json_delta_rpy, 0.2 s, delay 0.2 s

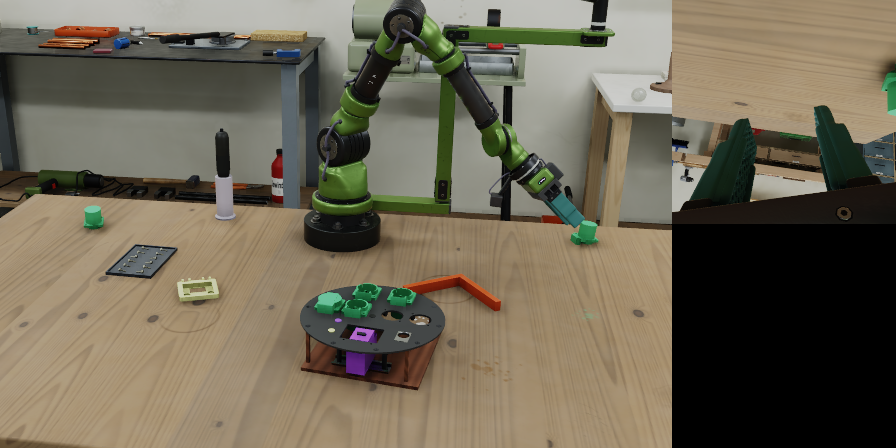R 59 480 859, 9 72 -69, -95 -14 -27, 47. Camera 1726 242 1466, -92 -14 -36, -15 99 1

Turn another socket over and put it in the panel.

{"arm": {"position": {"x": -35.4, "y": 14.6, "z": -5.5}, "rotation": {"roll": 2.4, "pitch": 5.5, "yaw": 3.6}}}
